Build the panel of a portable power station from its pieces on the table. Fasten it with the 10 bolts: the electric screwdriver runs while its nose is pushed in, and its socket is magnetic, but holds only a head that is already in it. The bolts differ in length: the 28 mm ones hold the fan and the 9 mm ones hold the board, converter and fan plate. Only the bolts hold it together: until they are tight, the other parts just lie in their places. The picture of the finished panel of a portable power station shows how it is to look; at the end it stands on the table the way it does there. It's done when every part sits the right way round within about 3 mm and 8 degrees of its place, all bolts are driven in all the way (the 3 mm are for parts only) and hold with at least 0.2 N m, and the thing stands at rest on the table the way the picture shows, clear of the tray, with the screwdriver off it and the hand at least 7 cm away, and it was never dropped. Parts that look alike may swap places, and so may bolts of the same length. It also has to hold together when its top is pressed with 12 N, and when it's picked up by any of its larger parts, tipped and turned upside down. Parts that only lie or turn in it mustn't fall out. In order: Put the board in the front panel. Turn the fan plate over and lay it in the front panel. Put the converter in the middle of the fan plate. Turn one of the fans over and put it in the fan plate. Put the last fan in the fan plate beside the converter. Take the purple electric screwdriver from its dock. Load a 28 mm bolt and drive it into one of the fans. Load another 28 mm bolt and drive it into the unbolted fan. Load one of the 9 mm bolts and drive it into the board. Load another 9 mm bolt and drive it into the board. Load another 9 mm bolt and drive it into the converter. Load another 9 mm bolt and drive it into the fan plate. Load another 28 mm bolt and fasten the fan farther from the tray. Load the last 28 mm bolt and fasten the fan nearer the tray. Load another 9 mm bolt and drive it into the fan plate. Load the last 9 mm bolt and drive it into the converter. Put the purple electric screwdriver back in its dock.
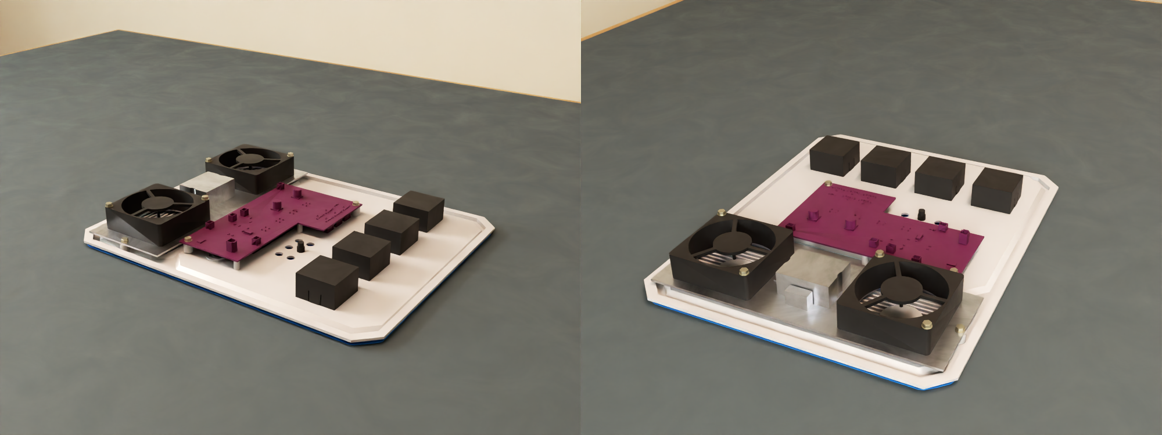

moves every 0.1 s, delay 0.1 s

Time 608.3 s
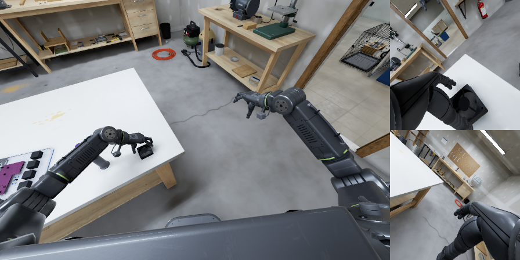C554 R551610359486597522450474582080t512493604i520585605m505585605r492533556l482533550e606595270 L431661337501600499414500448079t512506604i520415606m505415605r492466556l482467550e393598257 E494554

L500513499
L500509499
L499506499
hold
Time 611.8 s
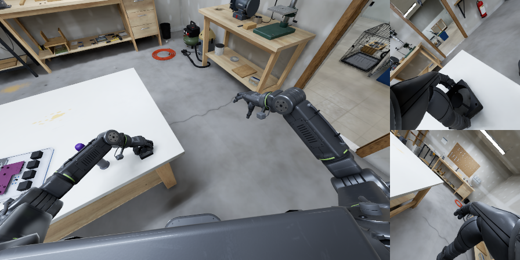C554 R551610359486597522450474582080t512493604i520585605m505585605r492533556l482533550e606595270 L431667336500600499414500448064t512498604i520421605m506421605r492466555l482467550e396600258 E494554

Lt501489500l501500498
Li500506500m500506499r500500498l500500498
Lr500500498
Lt500491499r500500498l500500498
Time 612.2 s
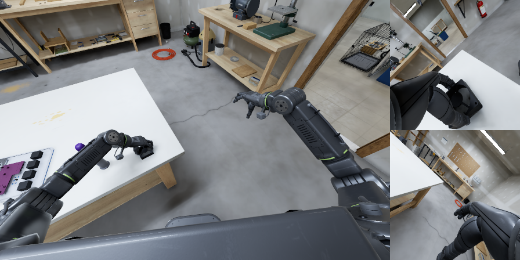C554 R551610359486597522450474582080t512493604i520585605m505585605r492533556l482533550e606594270 L431667336500600499414500448061t513495605i520421606m505422605r492466552l483467547e396600258 E494554

Lt500490500i500505501m500505500r500500498
Lr500500498l500500498
Lr500500498
Lr500499498l500499498
Lt500490500
hold
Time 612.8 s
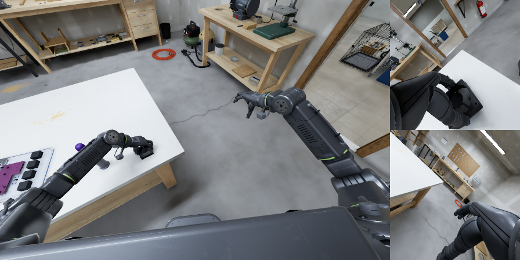C554 R551610359486597522450474582080t512493604i520585605m505585605r492533556l482533550e606594270 L431667336500600499414500448061t513496605i520422606m505422605r492466549l482467544e396600258 E494554

Lr499499499l500499499
Lt499490500
hold
Lr500499499l500499500
Lt500490500
hold
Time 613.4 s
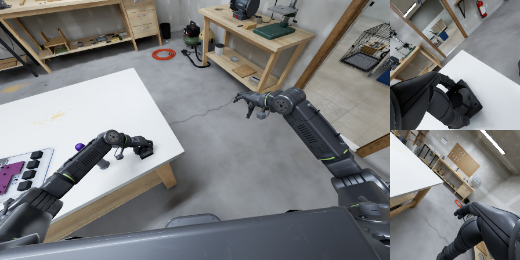C554 R551610359486597522450474582080t512493604i520585605m505585605r492533556l482533550e606594270 L431667336500600499414500448061t512496605i520422606m505422605r491464547l482465543e396600258 E494554

hold
hold
Lt501490500
hold
hold
hold
hold
Lm501506500
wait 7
Lm499505500
Lt501490500
hold
Lm500506500
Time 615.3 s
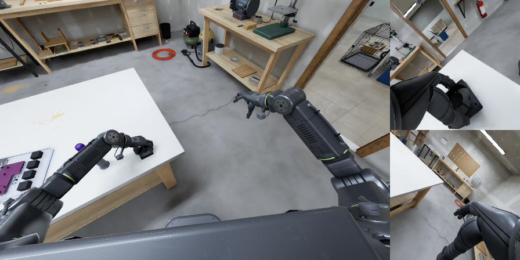C554 R551610359486597522450474582080t512493604i520585605m505585605r492533556l482533550e606594270 L431667336500600499414500448061t512496605i520422606m505422605r492464547l482465543e396600258 E494554

hold
hold
hold
hold
hold
hold
hold
hold
hold
Li499505500
hold
hold
Lm500505500
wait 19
Lt500490500
hold
hold
hold
hold
hold
hold
hold
hold
hold
Li500505501
hold
hold
L500497499i500505500
L500490499
L500480499
